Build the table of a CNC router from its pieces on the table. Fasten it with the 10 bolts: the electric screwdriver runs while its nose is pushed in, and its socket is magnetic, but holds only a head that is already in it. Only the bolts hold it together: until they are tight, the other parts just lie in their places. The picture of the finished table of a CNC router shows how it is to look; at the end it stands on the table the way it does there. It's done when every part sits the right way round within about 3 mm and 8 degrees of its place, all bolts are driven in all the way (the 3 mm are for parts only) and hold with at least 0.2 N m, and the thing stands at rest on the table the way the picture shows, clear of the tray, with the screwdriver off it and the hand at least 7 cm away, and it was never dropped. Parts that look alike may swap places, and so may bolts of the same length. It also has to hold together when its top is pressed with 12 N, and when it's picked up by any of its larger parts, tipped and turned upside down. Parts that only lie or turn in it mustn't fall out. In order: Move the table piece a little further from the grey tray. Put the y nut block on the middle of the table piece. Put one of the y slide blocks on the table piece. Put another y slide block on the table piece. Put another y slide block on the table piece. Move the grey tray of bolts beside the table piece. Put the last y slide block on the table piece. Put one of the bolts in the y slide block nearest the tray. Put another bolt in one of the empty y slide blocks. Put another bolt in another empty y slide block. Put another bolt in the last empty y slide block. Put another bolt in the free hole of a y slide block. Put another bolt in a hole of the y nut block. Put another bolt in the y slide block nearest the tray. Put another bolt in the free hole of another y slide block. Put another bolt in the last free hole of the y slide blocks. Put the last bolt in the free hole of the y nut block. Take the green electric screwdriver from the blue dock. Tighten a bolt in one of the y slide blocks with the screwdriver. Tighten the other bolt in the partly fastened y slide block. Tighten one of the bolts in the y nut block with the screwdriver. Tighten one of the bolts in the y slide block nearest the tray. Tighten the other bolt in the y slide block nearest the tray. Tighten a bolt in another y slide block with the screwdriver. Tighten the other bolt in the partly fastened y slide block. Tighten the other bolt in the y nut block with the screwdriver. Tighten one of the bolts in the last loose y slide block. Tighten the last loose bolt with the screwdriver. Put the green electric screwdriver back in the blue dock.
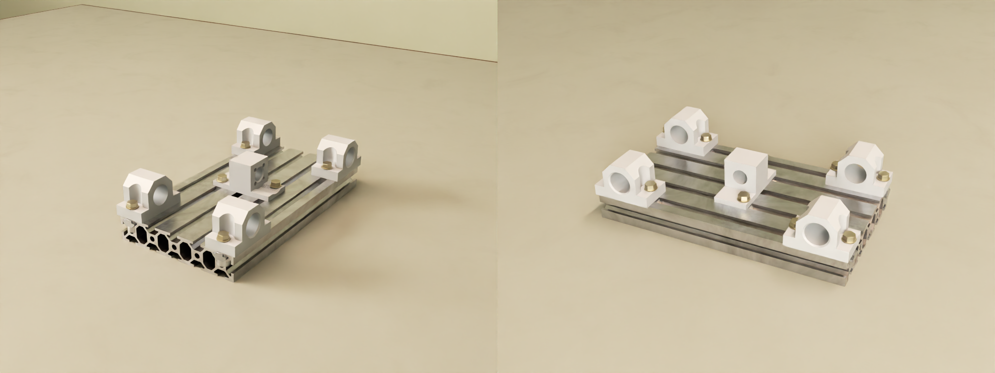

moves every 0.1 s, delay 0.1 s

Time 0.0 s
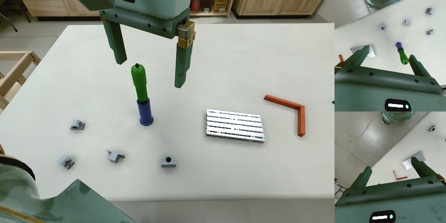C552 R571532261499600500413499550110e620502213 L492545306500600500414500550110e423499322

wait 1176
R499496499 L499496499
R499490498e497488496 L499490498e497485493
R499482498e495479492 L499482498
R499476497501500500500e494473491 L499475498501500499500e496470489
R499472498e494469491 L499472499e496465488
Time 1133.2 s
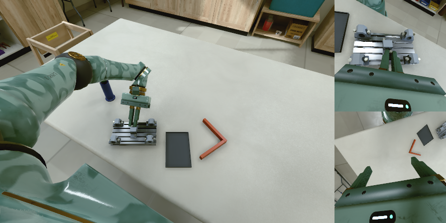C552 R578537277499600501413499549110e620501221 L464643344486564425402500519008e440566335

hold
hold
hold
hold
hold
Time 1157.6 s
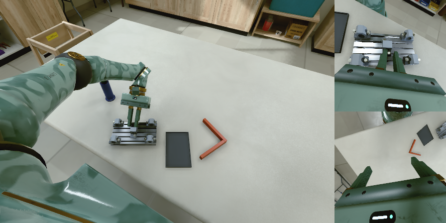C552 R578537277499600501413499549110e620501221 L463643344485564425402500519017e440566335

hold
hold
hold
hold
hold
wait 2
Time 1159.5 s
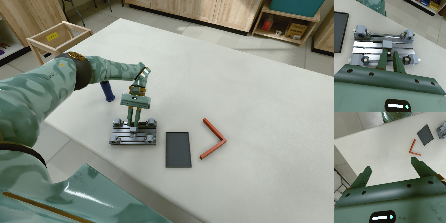C552 R578537277499600501413499549110e620501221 L463643344485564425402500519017e440566335

hold
hold
hold
hold
hold
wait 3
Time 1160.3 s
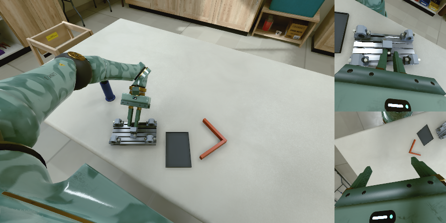C552 R578537277499600501413499549110e620501221 L463643344485564425402500519017e440566335

hold
hold
hold
hold
hold
hold
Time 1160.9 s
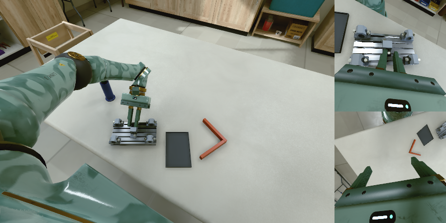C552 R578537277499600501413499549110e620501221 L463643344486564425402500519017e440566335

hold
hold
hold
hold
hold
hold
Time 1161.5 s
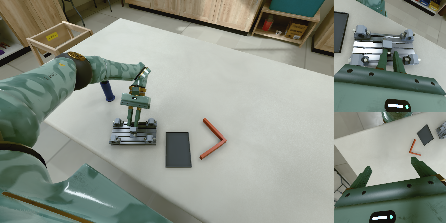C552 R578537277499600501413499549110e620501221 L463643344486564425402500519017e440566335

hold
hold
hold
hold
hold
hold
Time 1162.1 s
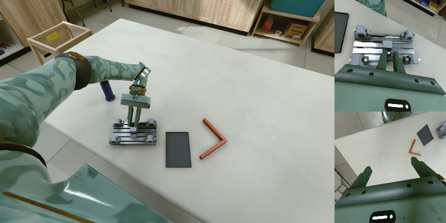C552 R578537277499600501413499549110e620501221 L463643344486564425402500519017e440566335

hold
hold
hold
hold
hold
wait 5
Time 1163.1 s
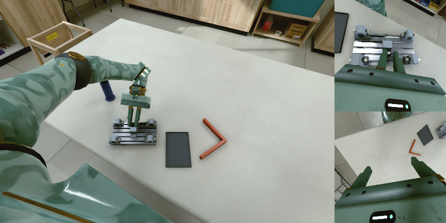C552 R578537277499600501413499549110e620501221 L463643344486564425402500519017e440566335

hold
hold
hold
hold
hold
hold
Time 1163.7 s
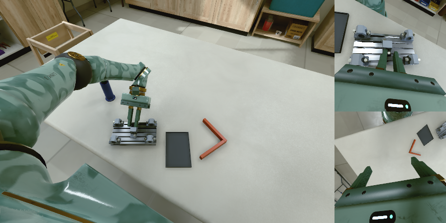C552 R578537277499600501413499549110e620501221 L463643344486564425402500519017e440566335

hold
hold
hold
hold
hold
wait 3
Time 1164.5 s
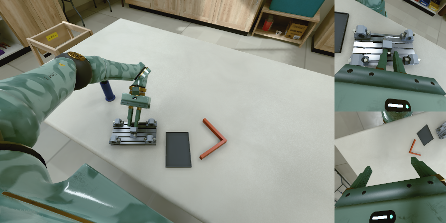C552 R578537277499600501413499549110e620501221 L463643344486564425402500519017e440566335

hold
hold
hold
hold
hold
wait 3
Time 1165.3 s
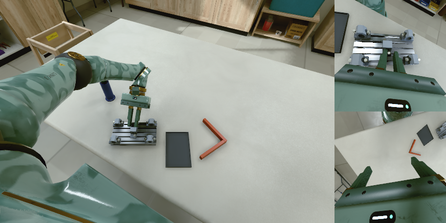C552 R578537277499600501413499549110e620501221 L463643344486564425402500519017e440566335

hold
hold
hold
hold
hold
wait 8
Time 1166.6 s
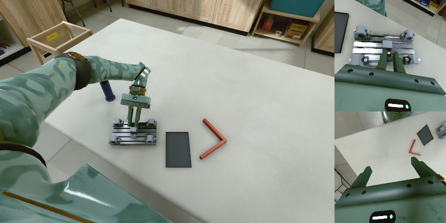C552 R578537277499600501413499549110e620501221 L463643344486564425402500519017e440566335

hold
hold
hold
hold
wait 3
L500500500
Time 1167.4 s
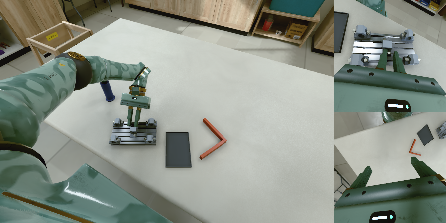C552 R578537277499600501413499549110e620501221 L463643344486564425402500519017e440566335

L500497502
L501492504
L502487506
L502485506
L501486505
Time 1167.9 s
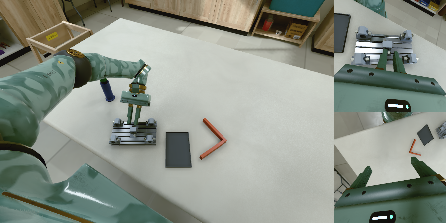C552 R578537277499600501413499549110e620501221 L464639345486564425402500519017e440564336

L500489504
L499494502
hold
L500499499
hold
hold
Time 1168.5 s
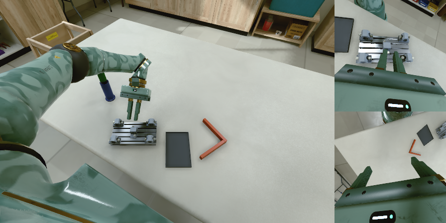C552 R578537277499600501413499549110e620501221 L464635347485564425402500519017e440561337

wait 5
R500498499 L500498500
R499493499 L500492500e500493499
R499486499e498485497 L500485500e502486497
R499479498e497477496 L499478499e505479495
R499474498e496472495 L499474499e507475494
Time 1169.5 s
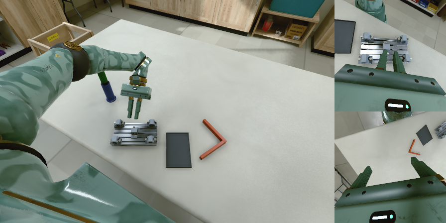C552 R578536275499600501413499550110e619501218 L465633346485564425402500520017e440561336

R500471499e496469496 L500470500e509472493
R500468500e496466496 L501469499e510470491
R500469500e497465497 L500469499e512471490
R500471500e499467498 L499471499e513474488
R500475500e501471499 L499474499e513479487
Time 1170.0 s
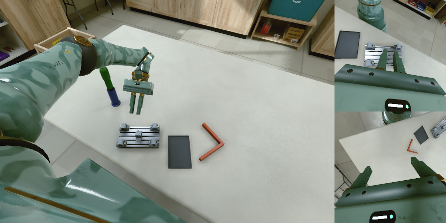C552 R579531277500600500413499550110e616494218 L466629348485564424402500520017e445556336

R500480500e503476500 L499480499e513485486
R500488500e504483501 L499488499e512492487
Le509497490
R501500500
L500500499
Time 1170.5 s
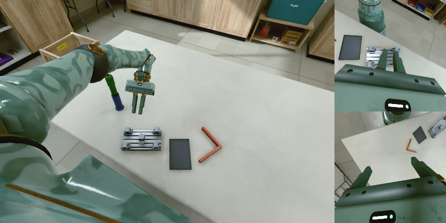C552 R584540282500600501413499550110e621501222 L471637353485564425402500520017e454566338

hold
hold
hold
hold
hold
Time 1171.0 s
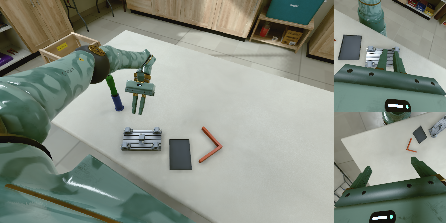C552 R584540283499600501413499550110e622502222 L471638353485564425402500520017e455566337

hold
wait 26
L500496499500500500539
L500488499
L499479500
L499470500
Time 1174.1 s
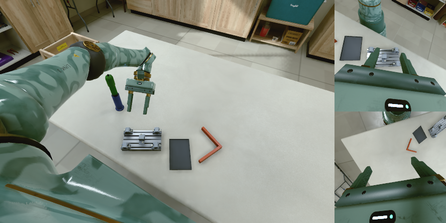C552 R578538280499600501413499550110e614500219 L465631351484564425402500520056e444560337

L500463500
L500458499
L500456498
L500458498
L500465499
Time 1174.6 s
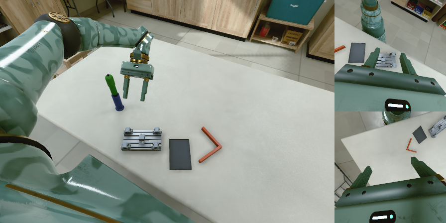C552 R584540283499600501413499550110e622502222 L471613353485565425402500520056e441550341

L499473500
L499483500
hold
L499498499
hold
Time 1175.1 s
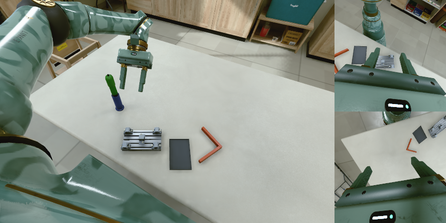C552 R584540283499600501413499550110e622502222 L471603353485564425402500520056e438542341

hold
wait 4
B499502500
B498506500
B496513500
B493520500
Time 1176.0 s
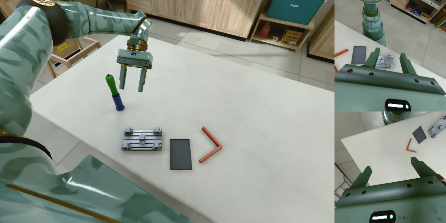C552 R584541283499600501413499550110e621502222 L470603353485564425402500520056e437542341

B491527500
L498500500 B489532500
R498499500 B488536500
B487540500
B486543500
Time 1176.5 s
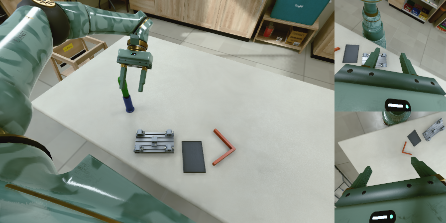C552 R581538283499600501413499550110e618499223 L467601354485564425402500520056e435540342

B485544501
B485543501
B486542500
B487538500
B488536500
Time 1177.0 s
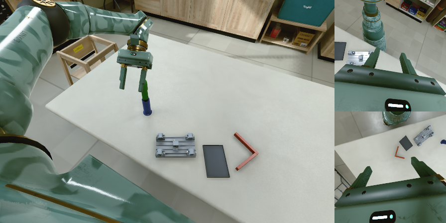C553 R583537277500600501413499549110e621498216 L469600347485564425402500520056e437539335

B490530500
B491526500
B494519500
B496512500
hold
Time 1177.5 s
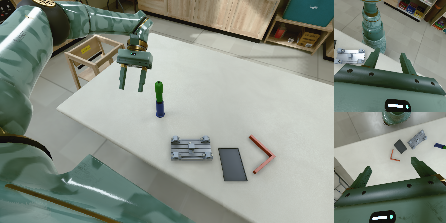C552 R580536284500600501413500550110e618498224 L467599354485564425402500520056e435538342

hold
hold
hold
hold
hold
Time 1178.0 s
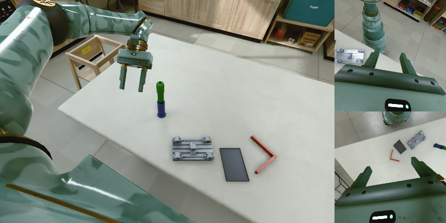C552 R581538281499600501413499550110e618500221 L468602352485564425402500520056e435541340

hold
hold
hold
hold
hold
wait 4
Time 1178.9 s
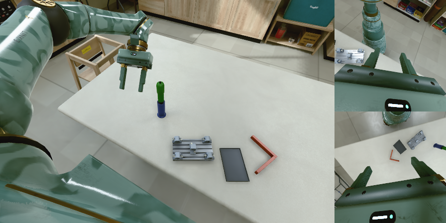C552 R581538281500600501413499550110e618500220 L468602352485564425402500520056e435541340

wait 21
L500499500500501499500
L501499502501504496500
L503499504501509492500
L505498507502514487500
L507497510503518484500
L508496510503521482500
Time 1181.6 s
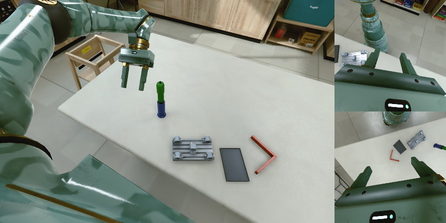C552 R581538281500600501413499550110e618500220 L469601354483567428406511533056e437539340

L507496510503522482500
L508497511503523482500
L509498512503524482500
L509498512503524482500
L509498512503524482500
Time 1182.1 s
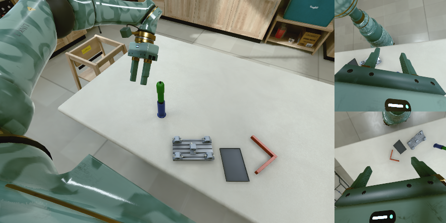C552 R581538281500600501413499550110e618500220 L474600361480579442442538572056e441536341

L509498512503524483500
L509498512504525484500
L510498512504525485500
L510499512504525485500
L510499513505526485500
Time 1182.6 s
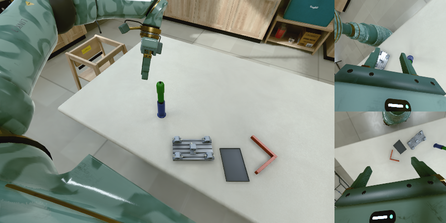C552 R581538281500600501413499550110e618500220 L479599368481588456494544590056e442534341

L509499513505526486500
L509500512505526487500
L509502511505526488500
L510503512506527488500
L510503513507527489500
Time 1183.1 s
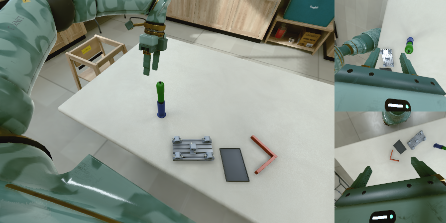C552 R581538281500600501413499550110e618500220 L485600375487595473549530582056e441533341

L510502512507527490500
L510503512507527490500
L509505512508527491500
L508506511509526492500
L507507509508524494500
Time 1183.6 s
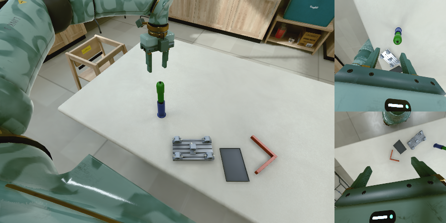C552 R581538281499600501413499550110e618500220 L491602383495600491587508548056e438534340

L505509506507519495500
L503513503504511497500
L501515500
L500510499
hold
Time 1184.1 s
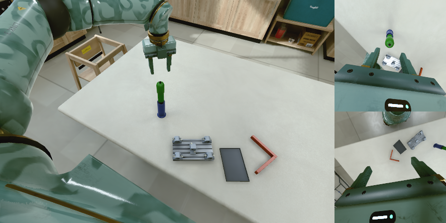C552 R581538281500600501413499550110e618500221 L493609385500600500597500526056e437537340

hold
hold
L500499500
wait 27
L500502499
L499509499
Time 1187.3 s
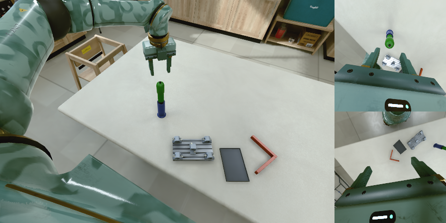C552 R581538281500600501413499550110e618500220 L493609385500600500596500526056e437537340

L498516499
L498519501
L497522501
L497523500
L497523499
